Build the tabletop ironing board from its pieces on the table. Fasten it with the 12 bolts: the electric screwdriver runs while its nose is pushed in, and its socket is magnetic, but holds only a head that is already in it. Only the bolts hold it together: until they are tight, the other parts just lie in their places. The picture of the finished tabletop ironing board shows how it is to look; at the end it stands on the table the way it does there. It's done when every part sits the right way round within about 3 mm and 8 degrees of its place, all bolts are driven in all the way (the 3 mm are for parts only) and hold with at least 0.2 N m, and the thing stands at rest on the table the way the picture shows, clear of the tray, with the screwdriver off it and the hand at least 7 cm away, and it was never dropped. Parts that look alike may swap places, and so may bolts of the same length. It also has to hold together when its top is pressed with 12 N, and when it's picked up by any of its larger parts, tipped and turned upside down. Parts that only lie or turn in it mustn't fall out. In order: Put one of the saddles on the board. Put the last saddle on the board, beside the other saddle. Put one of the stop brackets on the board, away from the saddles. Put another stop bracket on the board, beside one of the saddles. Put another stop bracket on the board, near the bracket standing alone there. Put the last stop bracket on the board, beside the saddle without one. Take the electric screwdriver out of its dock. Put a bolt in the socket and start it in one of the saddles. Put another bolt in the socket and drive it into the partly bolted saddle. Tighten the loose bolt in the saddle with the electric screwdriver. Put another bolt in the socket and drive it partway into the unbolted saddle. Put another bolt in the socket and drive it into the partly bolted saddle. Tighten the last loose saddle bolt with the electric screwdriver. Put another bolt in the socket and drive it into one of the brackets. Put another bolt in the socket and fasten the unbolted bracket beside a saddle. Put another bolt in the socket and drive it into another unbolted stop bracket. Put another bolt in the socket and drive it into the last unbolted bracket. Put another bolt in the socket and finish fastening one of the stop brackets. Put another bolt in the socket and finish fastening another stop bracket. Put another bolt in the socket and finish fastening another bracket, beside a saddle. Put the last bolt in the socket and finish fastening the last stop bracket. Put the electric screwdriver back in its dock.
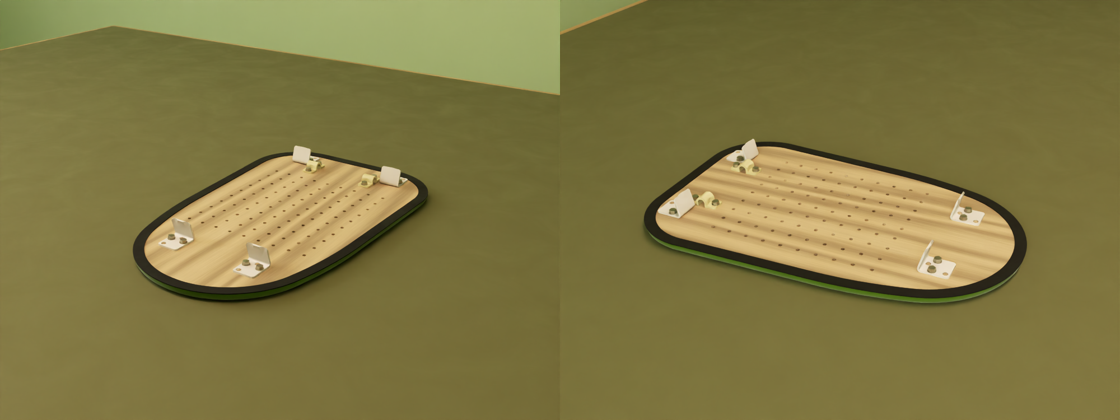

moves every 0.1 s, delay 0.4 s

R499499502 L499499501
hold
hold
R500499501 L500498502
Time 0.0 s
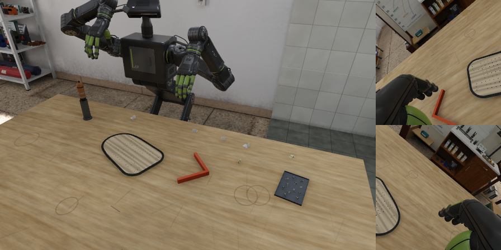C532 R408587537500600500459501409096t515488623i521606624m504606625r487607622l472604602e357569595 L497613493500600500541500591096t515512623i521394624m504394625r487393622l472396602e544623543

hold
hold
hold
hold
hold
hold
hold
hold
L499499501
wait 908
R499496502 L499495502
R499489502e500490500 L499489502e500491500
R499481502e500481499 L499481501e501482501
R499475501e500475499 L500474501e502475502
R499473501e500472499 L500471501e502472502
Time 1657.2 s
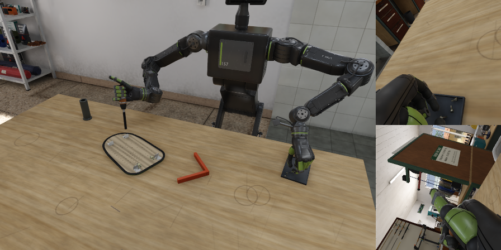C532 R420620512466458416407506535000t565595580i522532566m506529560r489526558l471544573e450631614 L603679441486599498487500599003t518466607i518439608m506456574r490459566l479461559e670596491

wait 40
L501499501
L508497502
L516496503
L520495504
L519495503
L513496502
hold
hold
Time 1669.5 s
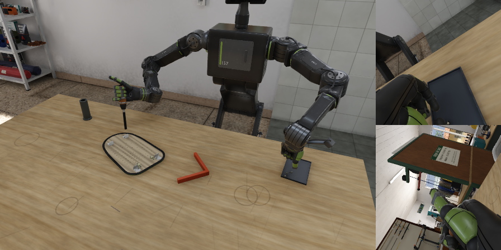C532 R420620512466458416407506535000t565595580i522532566m506529560r489526558l471544573e451630614 L603672441510599495478497403003t518466607i518439608m506456574r490459566l479461559e634602471

L501502501
hold
hold
hold
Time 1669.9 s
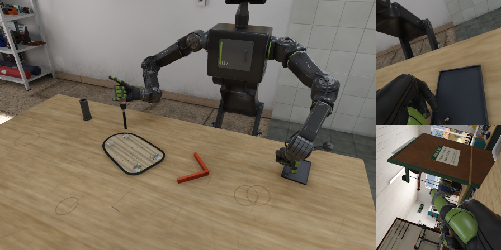C532 R420620512466458416407506535000t565595580i522532566m506529560r489526558l471544573e451630614 L601678441515599500497501400003t518466607i518439608m506456574r490459566l479461559e630606471

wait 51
L498498500
L491496500
L484495501
L482495501
L485496501
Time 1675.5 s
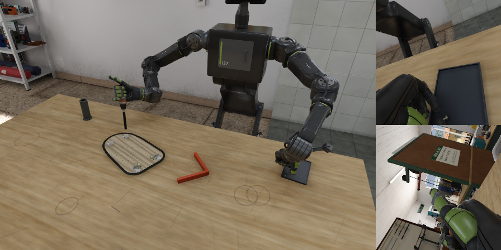C532 R420620512466458416407506535000t565595580i522532566m506529560r489526558l471544573e451630614 L601679441515599500497500400003t518466607i518439608m506456574r490459566l479461559e629606471

L492497501
hold
hold
hold
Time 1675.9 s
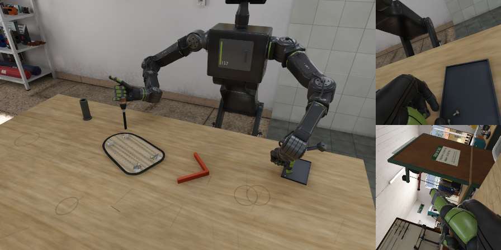C532 R420620512466458416407506535000t565595580i522532566m506529560r489526558l471544573e451630614 L594677441515599500497500400003t518466607i518439608m506456574r490459566l479461559e625606471

hold
hold
hold
hold
hold
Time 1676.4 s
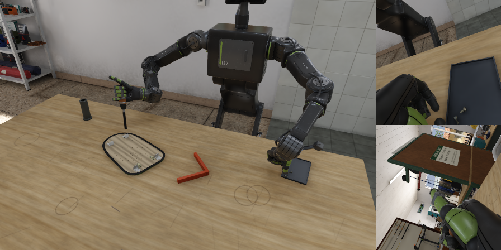C532 R420620512466458416407506535000t565595580i522532566m506529560r489526558l471544573e451630614 L593677441515599500497500400003t518466607i518439608m506456574r490459566l479461559e624606470

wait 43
L505497501
L512494500501501500500
L517496500
L515505501500500500500
L510509501499499500500
L504505501
hold
hold
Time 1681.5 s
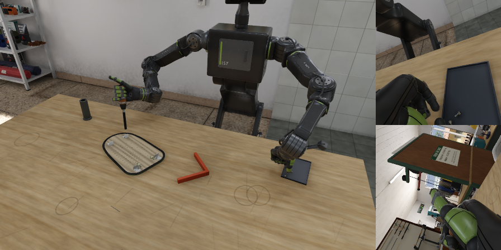C532 R420620512466458416407506535000t565595580i522532566m506529560r489526558l471544573e451630614 L598676441515599500496501400003t518466607i518439608m506456574r490459566l479461559e628605471

hold
hold
hold
hold
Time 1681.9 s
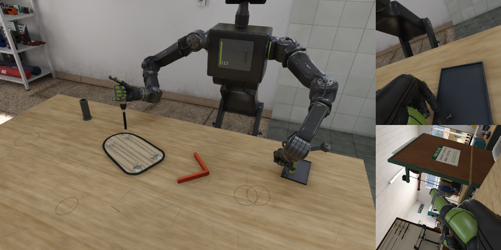C532 R420620512466458416407506535000t565595580i522532566m506529560r489526558l471544573e451630614 L599678441515599500497500400003t518466607i518439608m506456574r490459566l479461559e629606471

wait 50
L499498501
L491496501
L484495501
L482495501
L485495500
L492496500
L498498501
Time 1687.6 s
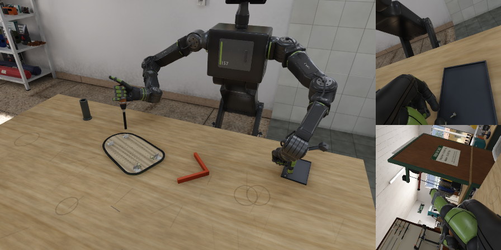C532 R420620512466458416407506535000t565595580i522532566m506529560r489526558l471544573e451630614 L595677441515599500497500400003t518466607i518439608m506456574r490459566l479461559e626606471

hold
hold
hold
hold
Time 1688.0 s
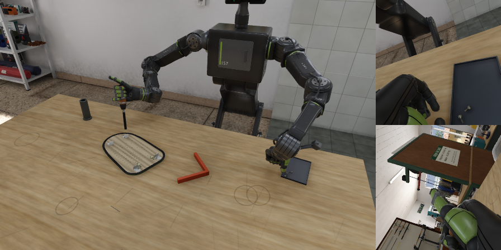C532 R420620512466458416407506535000t565595580i522532566m506529560r489526558l471544573e451630614 L591676441515599500497500400003t518466607i518439608m506456574r490459566l479461559e623606470

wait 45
L502500500
L509501500
L517503501
L520504501
L519504501
L512502501
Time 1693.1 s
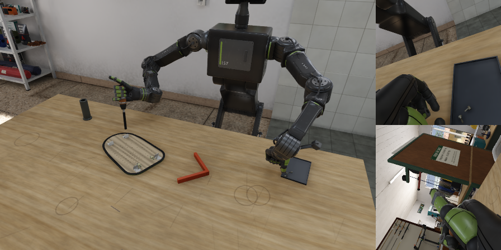C532 R420620512466458416407506535000t565595580i522532566m506529560r489526558l471544573e451630614 L591676441515599500497500400003t518466607i518439608m506456574r490459566l479461559e624606470

hold
hold
hold
hold
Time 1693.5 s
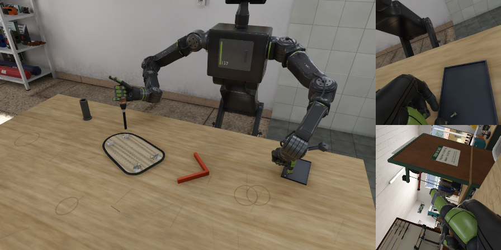C532 R420620512466458416407506535000t565595580i522532566m506529560r489526558l471544573e451630614 L599678441515599500497500400003t518466607i518439608m506456574r490459566l479461559e629606471

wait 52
L498498501
L490497501
L482496500
L480496500
L484496500
